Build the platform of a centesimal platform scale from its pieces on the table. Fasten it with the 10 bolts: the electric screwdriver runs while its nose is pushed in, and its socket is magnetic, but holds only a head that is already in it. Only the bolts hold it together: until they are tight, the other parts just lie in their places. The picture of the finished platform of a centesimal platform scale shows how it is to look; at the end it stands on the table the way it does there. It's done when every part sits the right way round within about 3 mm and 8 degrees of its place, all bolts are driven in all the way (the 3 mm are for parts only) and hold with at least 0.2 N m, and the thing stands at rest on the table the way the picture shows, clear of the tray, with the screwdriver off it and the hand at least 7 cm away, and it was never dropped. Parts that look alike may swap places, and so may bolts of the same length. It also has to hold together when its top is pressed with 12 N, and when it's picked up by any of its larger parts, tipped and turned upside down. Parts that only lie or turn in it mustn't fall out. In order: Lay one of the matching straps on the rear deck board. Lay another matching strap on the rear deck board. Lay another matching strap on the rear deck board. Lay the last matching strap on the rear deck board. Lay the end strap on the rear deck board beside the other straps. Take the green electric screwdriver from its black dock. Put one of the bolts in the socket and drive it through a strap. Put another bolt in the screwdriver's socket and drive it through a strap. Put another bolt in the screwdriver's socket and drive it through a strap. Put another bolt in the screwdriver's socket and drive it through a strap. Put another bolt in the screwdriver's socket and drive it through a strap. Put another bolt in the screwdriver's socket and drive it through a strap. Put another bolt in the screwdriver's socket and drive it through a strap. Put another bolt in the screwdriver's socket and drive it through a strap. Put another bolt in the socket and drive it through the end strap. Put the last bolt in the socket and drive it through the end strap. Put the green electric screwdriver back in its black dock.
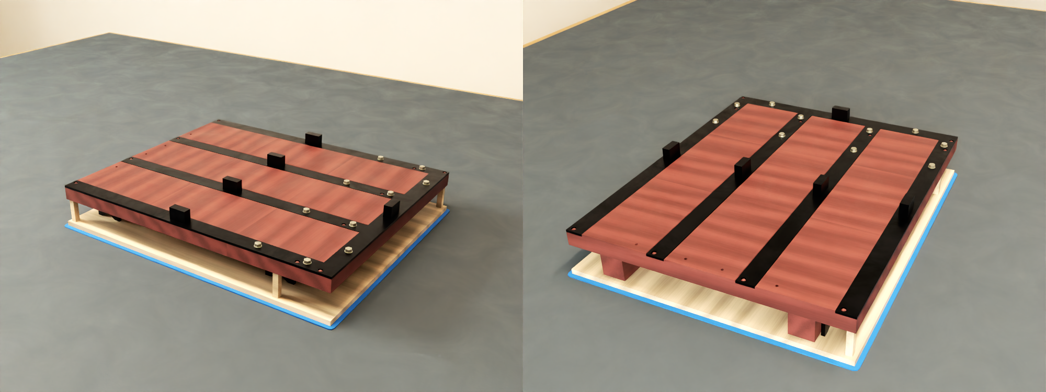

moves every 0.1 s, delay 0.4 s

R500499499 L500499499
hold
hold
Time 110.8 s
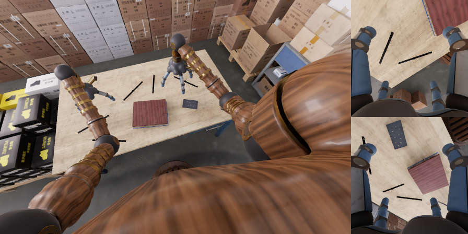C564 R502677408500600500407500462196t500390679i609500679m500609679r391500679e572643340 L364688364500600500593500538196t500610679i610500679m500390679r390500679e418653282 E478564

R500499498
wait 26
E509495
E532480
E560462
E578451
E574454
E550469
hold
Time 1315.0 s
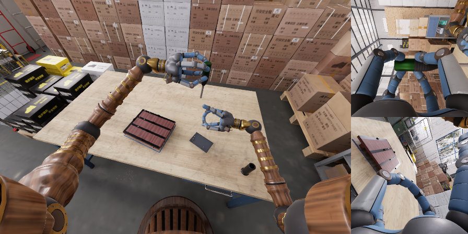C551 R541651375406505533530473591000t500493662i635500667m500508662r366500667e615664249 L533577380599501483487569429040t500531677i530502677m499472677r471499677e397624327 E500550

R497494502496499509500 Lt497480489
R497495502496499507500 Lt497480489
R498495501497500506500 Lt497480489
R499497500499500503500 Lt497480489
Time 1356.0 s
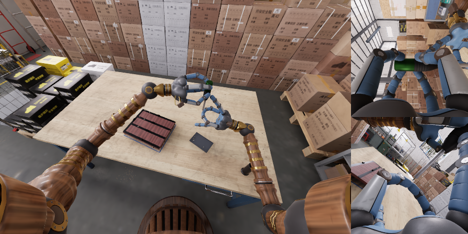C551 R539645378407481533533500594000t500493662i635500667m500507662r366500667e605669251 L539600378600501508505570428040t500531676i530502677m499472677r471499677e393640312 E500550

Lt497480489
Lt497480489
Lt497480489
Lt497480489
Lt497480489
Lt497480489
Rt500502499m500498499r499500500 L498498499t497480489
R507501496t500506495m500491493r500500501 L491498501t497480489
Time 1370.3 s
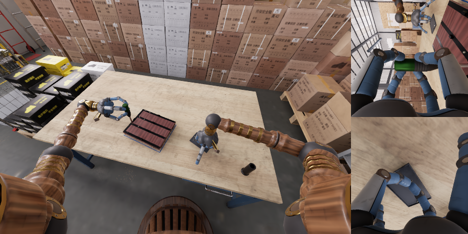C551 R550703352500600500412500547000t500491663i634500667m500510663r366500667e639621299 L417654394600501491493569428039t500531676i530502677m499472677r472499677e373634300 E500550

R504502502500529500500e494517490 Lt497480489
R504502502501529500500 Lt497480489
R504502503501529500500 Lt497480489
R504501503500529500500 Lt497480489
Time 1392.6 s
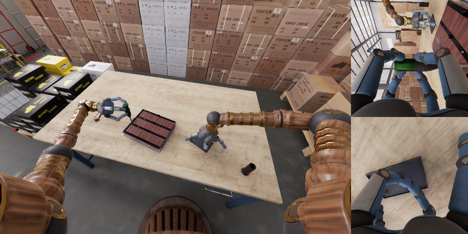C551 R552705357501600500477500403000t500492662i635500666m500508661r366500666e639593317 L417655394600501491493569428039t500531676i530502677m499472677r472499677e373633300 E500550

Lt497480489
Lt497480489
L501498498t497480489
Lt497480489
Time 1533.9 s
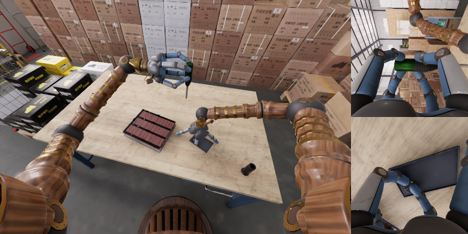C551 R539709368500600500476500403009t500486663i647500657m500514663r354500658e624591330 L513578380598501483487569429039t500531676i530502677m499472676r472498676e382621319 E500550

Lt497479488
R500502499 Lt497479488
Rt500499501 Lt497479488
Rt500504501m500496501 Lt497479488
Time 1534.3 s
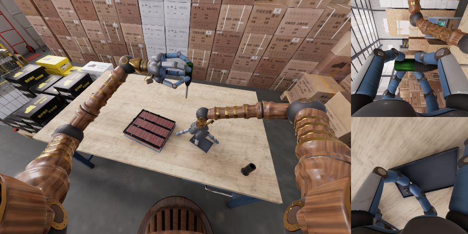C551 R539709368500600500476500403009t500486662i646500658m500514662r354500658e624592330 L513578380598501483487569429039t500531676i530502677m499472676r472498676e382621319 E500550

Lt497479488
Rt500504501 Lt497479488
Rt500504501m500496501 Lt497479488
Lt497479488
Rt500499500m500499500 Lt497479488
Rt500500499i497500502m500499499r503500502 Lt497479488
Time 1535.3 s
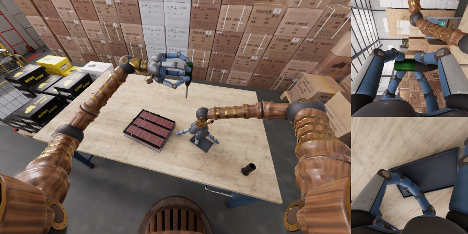C551 R539709368500600500476500403000t500492662i646500658m500508662r354500658e624591330 L513578380598501483487569429039t500531676i530502677m499472676r472498676e383621320 E500550

Lt497479488
Lt497479488
Lt497479488
R500501499 Lt497479488
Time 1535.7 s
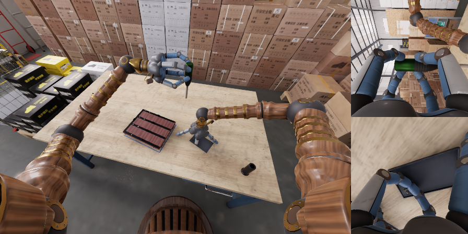C551 R539709368500600500476500403000t500492661i640500663m500508661r360500663e624592330 L513578380598501483487569429039t500531676i530502677m499472676r472498676e383621319 E500550

R500500499r501500500 Lt497479488
R500498499 Lt497479488
R500497499r502500501 Lt497479488
R500496499r504500503 Lt497479488
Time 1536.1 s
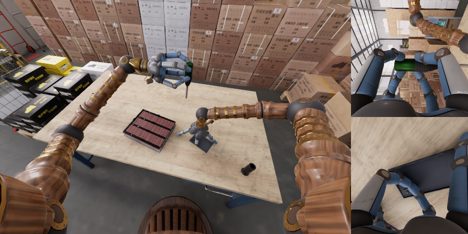C551 R539709368500600500476500403000t500492661i637500666m500508661r361500663e624592330 L513578380598501483487569429039t500531676i530502677m499472676r472498676e383621319 E500550

R500494499 Lt497479488
R500493499 Lt497479488
R501492499 Lt497479488
R501493499 Lt497479488
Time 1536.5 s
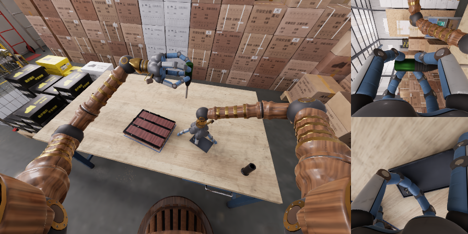C551 R539708368500600500476500403000t500492662i635500667m500508662r363500665e624591330 L513578380598501483487569429039t500531676i530502677m499472676r472498676e382621319 E500550

R500495499 Lt497479488
R499497499 Lt497479488
Lt497479488
Lt497479488
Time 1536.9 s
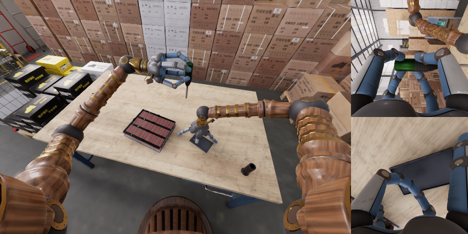C551 R539706368500600500476500403000t500492662i634500667m500508662r366500667e625590330 L513578380598501483487569429039t500531676i530502677m499472676r472498676e382621319 E500550

R500499499 Lt497479488
Lt497479488
Lt497479488
Lt497479488
Lt497479488
Lt497479488
Lt497479488
Lt497479488
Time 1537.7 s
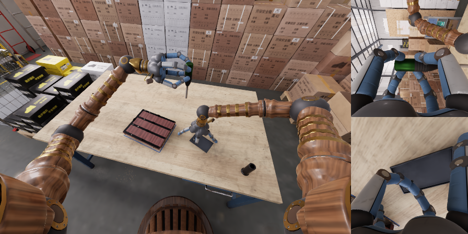C551 R539705368500600500476500403000t500492662i634500667m500508662r366500667e625589330 L513578380598501483487569429039t500531676i530502677m499472676r472498676e382621319 E500550

Lt497479488
Lt497479488
Lt497479488
Lt497479488
Lt497479488
Lt497479488
Lt497479488
Lt497479488
Lt497479488
Lt497479488
Lt497479488
Lt497479488
Lt497479488
Lt497479488
Lt497479488
Lt497479488
Lt497479488
Lt497479488
Lt497479488
Lt497479488
Lt497479488
Lt497479488
Lt497479488
Lt497479488
Lt497479488
Lt497479488
Lt497479488
Lt497479488
Lt497479488
Lt497479488
Lt497479488
Lt497479488
Lt497479488
Lt497479488
Lt497479488
Lt497479488
Lt497479488
Lt497479488
Lt497479488
Lt497479488
Lt497479488
Lt497479488
Lt497479488
Lt497479488
Rm501499500 Lt497479488
Lt497479488
Lt497479488
Rm500499499 Lt497479488
R500497499e497497503 L501498498t497479488
R500490499 L509498499t497479488
R500482499500501500500 L518498500t497479488
R501475500501506503500 L527499500t497479488e515495513
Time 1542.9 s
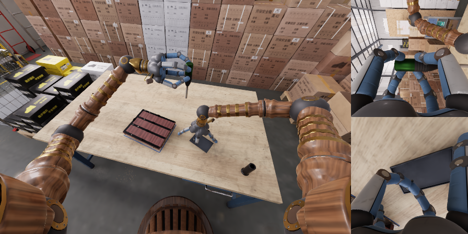C551 R539705368500600500476500403000t500492662i634500667m500508662r366500667e625589330 L513578380598501483487569429039t500531676i530502677m499472676r472498676e382621319 E500550

R501472500502510506500 L531499500t497479488
R502476500502513507500 L529498500t497479488
R501482500501515508500 L524498500499500500500t497479488
R500486500501516509500 L517499499t497479488e510495509
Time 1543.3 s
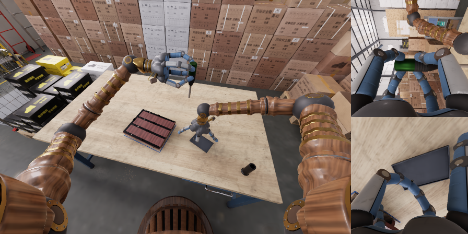C551 R539699368499600500474500403000t500492662i634500667m500508662r366500667e626586330 L519577380598501482487569429039t500531676i530502677m499472676r472498676e385621321 E500550

R501489500501516509500 L511499499t497479488
R500490500500515509500e516508482 L504498499t497479488
R501490500500515509500 Lt497479488
R500490500500515509500 Lt497479488
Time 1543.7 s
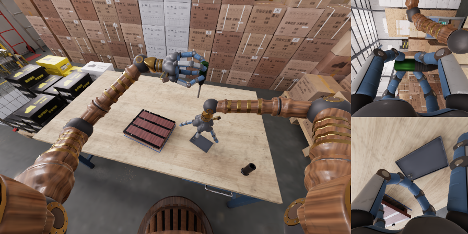C551 R539690369488599504455498411000t500492662i634500667m500508662r366500667e634584323 L531577381598501482486569429039t500531676i530502677m499472676r472498676e391619327 E500550

R500491500499515510500 Lt497479488
R501492501498515510500m499499500 Lt497479488
R501492501498514510500 Lt497479488
R500491501498514510500 Lt497479488
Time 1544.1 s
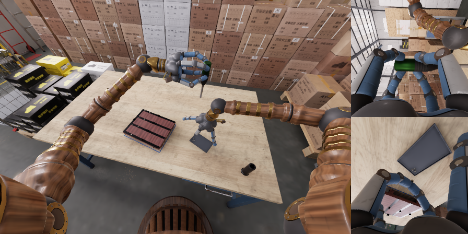C551 R539685369476597508435491424000t500492662i634500667m500508662r366500667e642588314 L533577381598501482486569429039t500531676i530502677m499472676r472498676e393617328 E500550

R500492500497514510500m500499499 Lt497479488
R499493500497514511500 Lt497479488
R499492500497514511500e506515481 Lt497479488
R500492500496514510500 Lt497479488
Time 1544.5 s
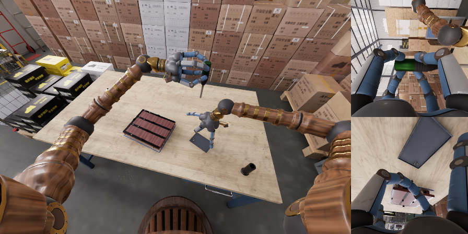C551 R539681371463592513421476444000t500492662i634500667m500507662r366500667e649596303 L533577381598501482486569429039t500531676i530502677m499472676r472498676e392617328 E500550

R500493500495513511500 Lt497479488
R500492501495513511500 Lt497479488
R500491501495513511500 Lt497479488
R500492500495512511500 Lt497479488
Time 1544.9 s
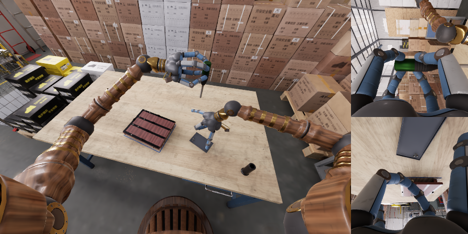C551 R539678371453587517416462461000t500492662i634500667m500508662r366500667e652601295 L533577381598501482486569429039t500531676i530502677m499472676r472498676e392618328 E500550

R500492500494512512500 Lt497479488
R500492500493512512500 Lt497479488
R500492500493511512500 Lt497479488
R499492501493511512500 Lt497479488
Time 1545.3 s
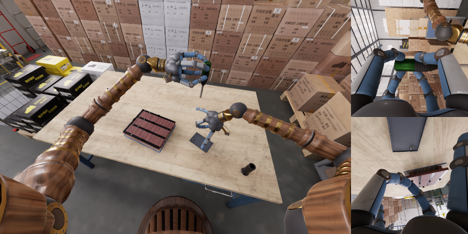C551 R539675372443579520418446482000t500492662i634500667m500508662r366500667e654608286 L533577381598501482486569429039t500531676i530502677m499472676r472498676e392618328 E500550

R500492501493511512500e498514487 Lt497479488
R500492501492510512500 Lt497479488
R500492501492510512500 Lt497479488
R500492501492510512500 Lt497479488
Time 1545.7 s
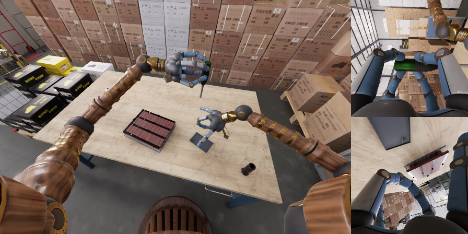C551 R539671373433570524428431503000t500492662i634500667m500507662r366500667e654616278 L533577381598501482486569429039t500531676i530502677m499472676r472498676e392618328 E500550

R500492500491509512500 L499499498t497479488
R500493500491508513500 Lt497479488
R500493500491508513500 Lt497479488
R500492500491508513500 Lt497479488
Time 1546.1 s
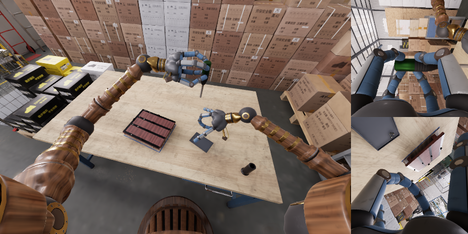C551 R539667374425561527444420523000t500492662i634500667m500507662r366500667e653622271 L533577381598501482486569429039t500531676i530502677m499472676r472498676e392617328 E500550

R499491500491507513500 Lt497479488
R499491501490507513500 Lt497479488
R499492501490507513500e492511495 Lt497479488
R499492501490506513500 Lt497479488
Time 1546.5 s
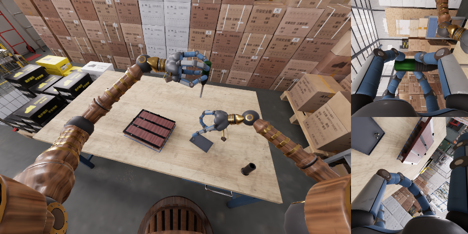C551 R539664374418549529464416541000t500492662i634500667m500507662r366500667e650629264 L533577381598501482486569429039t500531676i530502677m499472676r472498676e392617328 E500550

R499492500489505513500 Lt497479488
R500492500489505513500 Lt497479488
R500493501489505513500 Lt497479488
R499493501489504513500 Lt497479488
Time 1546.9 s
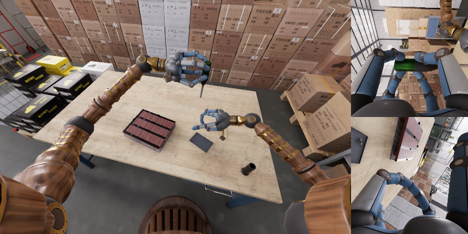C551 R539660375412536532489420559000t500492662i634500667m500507662r366500667e646636259 L533577381598501482486569429039t500531676i530502677m499472676r472498676e392617328 E500550

R498492500489503513500 Lt497479488
R499492500489503513500 Lt497479488
R499492500489503513500e490510498 Lt497479488
R499492501489502514500 Lt497479488
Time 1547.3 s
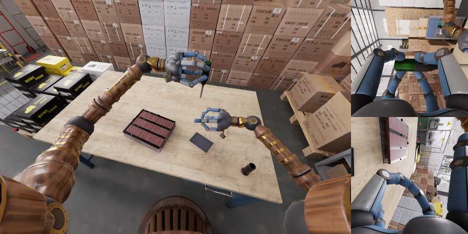C551 R539657376409525533507430571000t500492662i634500667m500507662r366500667e643641256 L533577381598501482486569429039t500531676i530502677m499472676r472498676e392617328 E500550

R499493501489501514500 Lt497479488
R499493500489501513500 Lt497479488
R499492500489501513500e491507501 Lt497479488
R499492501489500514500 Lt497479488
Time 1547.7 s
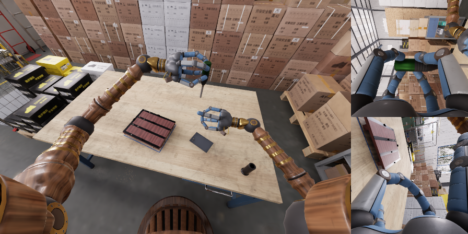C551 R539653377406510534524449583000t500492662i634500667m500507662r366500667e638647254 L533577381598501482486569429039t500531676i530502677m499472676r472498676e392617328 E500550

R499492501489499513500 Lt497479488
R499493501489499513500 Lt497479488
R498493501490499512500 Lt497479488
R499494500492499509500 Lt497479488
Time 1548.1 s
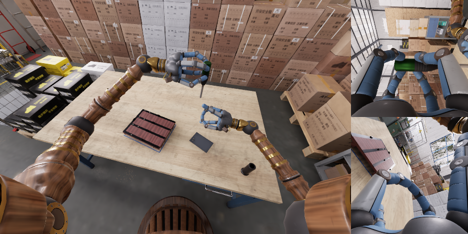C551 R539650377406499534533468589000t500492662i634500667m500507662r366500667e635650253 L533577381598501482486569429039t500531676i530502677m499472676r472498676e392618328 E500550

R499495500494499507500 Lt497479488
R499496500495499506500 Lt497479488
R499496499496499506500 Lt497479488
R499497499 Lt497479488
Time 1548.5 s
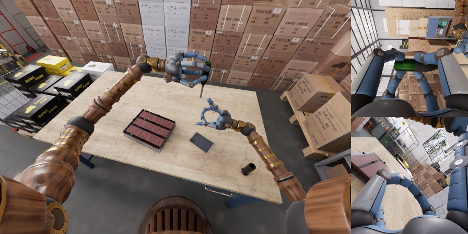C551 R539647378407487534535490593000t500492662i634500667m500507662r366500667e630654253 L533577381598501482486569429039t500531676i530502677m499472676r472498676e393618328 E500550

R499498499499500501500e502498504 Lt497479488
Lt497479488
Lt497479488
Lt497479488
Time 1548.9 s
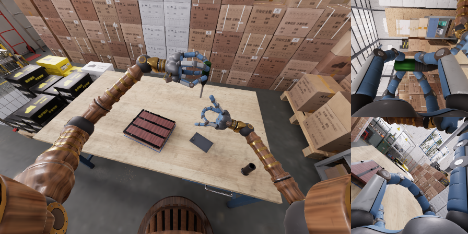C551 R539645379408481534534500594000t500492662i634500667m500507662r366500667e628656253 L533577381598501482486569429039t500531676i530502677m499472676r472498676e393618328 E500550

Lt497479488
Lt497479488
Lt497479488
Lt497479488
Lt497479488
Lt497479488
Lt497479488
Lt497479488
Lt497479488
Lt497479488
Lt497479488
Lt497479488
Lt497479488
Lt497479488
Lt497479488
Lt497479488
Lt497479488
Lt497479488
Lt497479488
Lt497479488
Lt497479488
Lt497479488
Lt497479488
Lt497479488
Lt497479488
Lt497479488
Lt497479488
Lt497479488
Lt497479488
Lt497479488
Lt497479488
Lt497479488
Lt497479488
Lt497479488
Lt497479488
Lt497479488
Lt497479488
Lt497479488
Lt497479488
Lt497479488
Lt497479488
Lt497479488
Lt497479488
Lt497479488
Rt500501499 Lt497479488
Lt497479488
Lt497479488
Lt497479488
Lt497479488
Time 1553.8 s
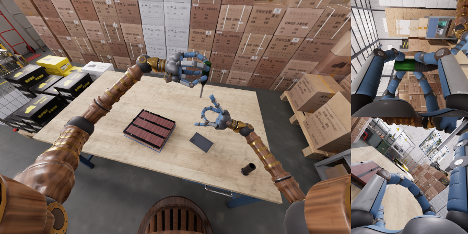C551 R539645379408481534534500594000t500492662i634500667m500507662r366500667e628655253 L533577381598501482486569429039t500531676i530502677m499472676r472498676e393618328 E500550

Lt497479488
Lt497479488
Lt497479488
Lt497479488
Lt497479488
Lt497479488
Lt497479488
Lt497479488
Lt497479488
Lt497479488
Lt497479488
Lt497479488
L499500499t497479488
L501504499500503500500t497479488
L502510499500506500500t497479488
L505515498500509500500t497479488
L506519498500511500500t497479488
L508522498500512500500t497479488
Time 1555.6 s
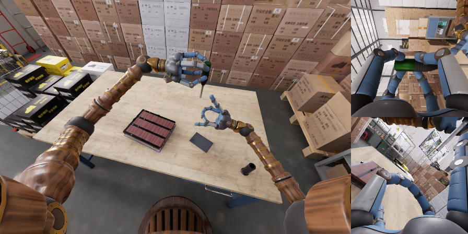C551 R539645379408481534534500594000t500492662i634500667m500507662r366500667e629655253 L533578381598501481485569429039t500531676i530502677m499472676r472498676e394618329 E500550

L508523498500512500500t497479488e525498511
L509524497500511500500t497479488
L508523497500508500500t497479488
L507520496t497479488
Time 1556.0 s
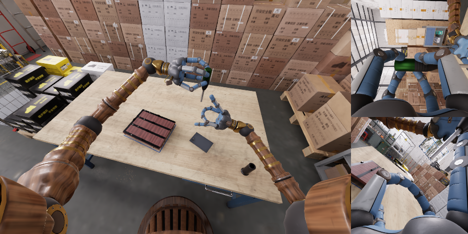C551 R539645379408481534534500594000t500492662i634500667m500507662r366500667e628655253 L535586381595501468476569431039t500531676i530502677m499472676r472498676e400620331 E500550

L504513497500501501500t497479488
L501506497t497479488
Lt497479488
Lt497479488
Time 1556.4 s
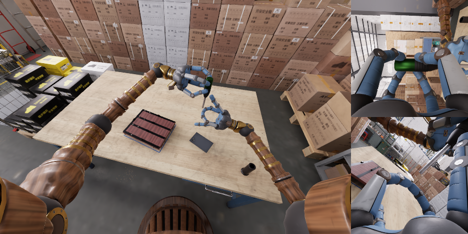C551 R539645378408481534534500594000t500492662i634500667m500507662r366500667e628655253 L539597379589501454466568435039t500531676i530502677m499472676r472498676e410621334 E500550

Lt497479488
Lt497479489
Lt497479489
Lt497479488
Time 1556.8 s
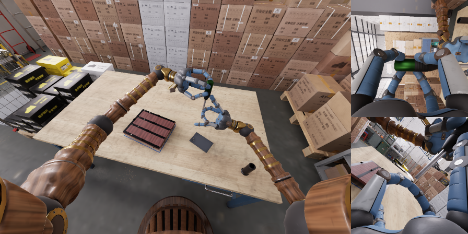C551 R539645379408480534534500594000t500492662i634500668m500507662r366500667e628655253 L540600379589502454465568435039t500530676i530502677m499472676r472498676e411622333 E500550

Lt497479488
Lt497479488
Lt497479488
Lt497479488
Lt497479488
Lt497479488
Lt497479489
Lt497479489
Lt497479488
Lt497479488
Lt497479488
Lt497479488
Lt497479488
Lt497479488
Lt497479489
Lt497479489
Lt497479488
Lt497479488
Lt497479488
Lt497479488
Lt497479488
Lt497479489
Lt497479489
Lt497479488
Lt497479488
Lt497479488
